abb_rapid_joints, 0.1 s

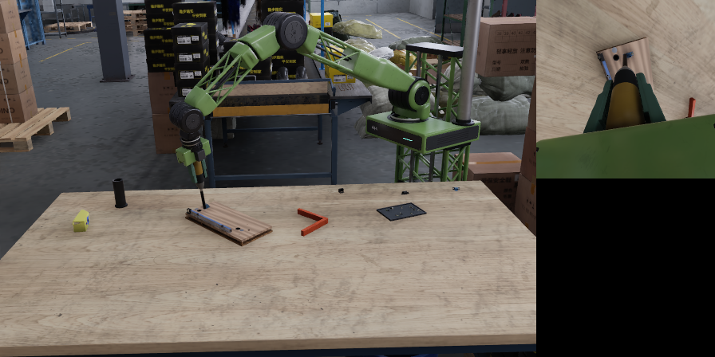R joints -2 60 68 -6 62 -99, 1033 3 149, -16 -11 -98, -95 -24 18, 34. Torso joints 700. Base. Camera 1691 1682 845, -45 -81 -37, -87 50 -3
MoveAbsJ [-1.6,59.5,67.8,-6.3,61.9,-99.3], vmax, fine, tool0;
g_MoveTo 33.8;
Set_torso [699.7];
Set_base [0.0,0.0,0.0];

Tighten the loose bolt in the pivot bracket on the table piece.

MoveAbsJ [-2.3,61.0,64.5,-7.8,66.3,-97.8], vmax, fine, tool0;
g_MoveTo 23.1;
Set_base [-0.1,0.1,0.0];
